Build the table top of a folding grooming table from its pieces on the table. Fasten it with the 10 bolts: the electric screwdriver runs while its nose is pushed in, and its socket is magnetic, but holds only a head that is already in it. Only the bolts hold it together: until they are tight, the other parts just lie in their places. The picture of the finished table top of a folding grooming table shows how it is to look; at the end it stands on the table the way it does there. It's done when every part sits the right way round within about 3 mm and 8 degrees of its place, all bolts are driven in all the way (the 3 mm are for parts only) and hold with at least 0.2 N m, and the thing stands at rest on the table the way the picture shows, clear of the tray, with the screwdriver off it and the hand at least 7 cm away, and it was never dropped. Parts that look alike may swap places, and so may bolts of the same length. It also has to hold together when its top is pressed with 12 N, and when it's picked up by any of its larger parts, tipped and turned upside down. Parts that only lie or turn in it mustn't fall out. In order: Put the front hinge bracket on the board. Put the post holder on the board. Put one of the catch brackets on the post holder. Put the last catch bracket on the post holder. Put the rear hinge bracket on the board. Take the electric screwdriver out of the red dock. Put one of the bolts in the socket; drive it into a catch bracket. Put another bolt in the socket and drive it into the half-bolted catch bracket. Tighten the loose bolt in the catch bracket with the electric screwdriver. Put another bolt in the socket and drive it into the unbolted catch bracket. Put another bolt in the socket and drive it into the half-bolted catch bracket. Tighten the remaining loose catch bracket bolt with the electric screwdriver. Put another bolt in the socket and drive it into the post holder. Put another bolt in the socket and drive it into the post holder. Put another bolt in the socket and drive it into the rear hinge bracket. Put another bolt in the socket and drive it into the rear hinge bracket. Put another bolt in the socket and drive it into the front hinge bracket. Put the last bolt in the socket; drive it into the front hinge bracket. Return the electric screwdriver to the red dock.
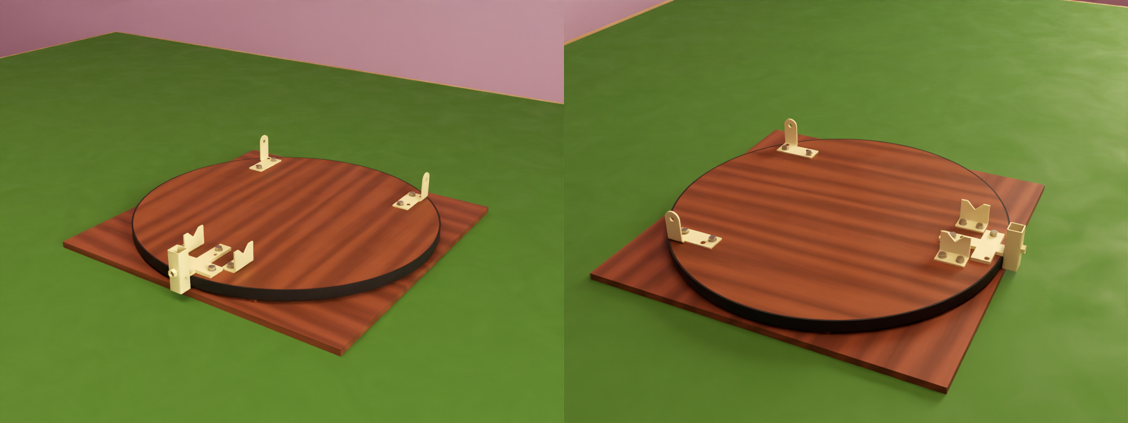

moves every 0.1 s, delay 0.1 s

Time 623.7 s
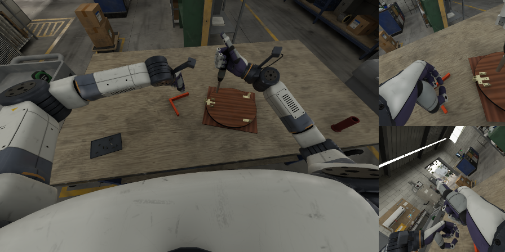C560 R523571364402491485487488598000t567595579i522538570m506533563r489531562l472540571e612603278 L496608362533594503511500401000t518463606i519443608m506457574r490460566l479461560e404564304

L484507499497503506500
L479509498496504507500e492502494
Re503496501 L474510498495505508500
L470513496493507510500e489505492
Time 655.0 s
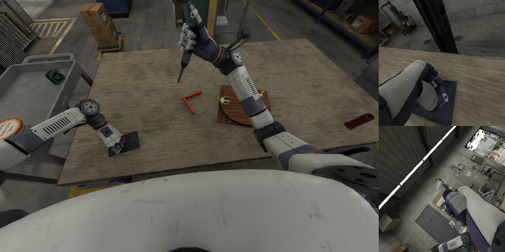C560 R496547353430462439446471579000t567595579i522538570m506533562r489531561l472539570e579609300 L411650302487597481420502560000t518463606i519444608m507456574r490459566l479461560e371579259

hold
hold
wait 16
L501501501
L502503502
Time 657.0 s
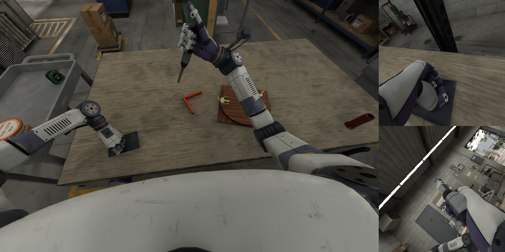C560 R496547353430462439446471579000t567595579i522538570m506533562r489531561l472539570e579609299 L411651301487597480420502560000t518463606i519444608m507456574r490459566l479461560e371579259

L502504501
L501505500
L500505500e500499502
L500500500
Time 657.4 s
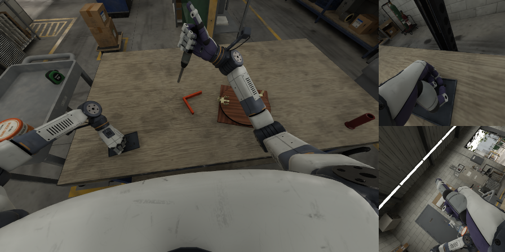C560 R496547353430462439446471579000t567595579i522538570m506533562r489531561l472539570e579609299 L411652302487597480420502560000t518463606i519444608m507456574r490459566l479461560e371580260

hold
hold
hold
hold
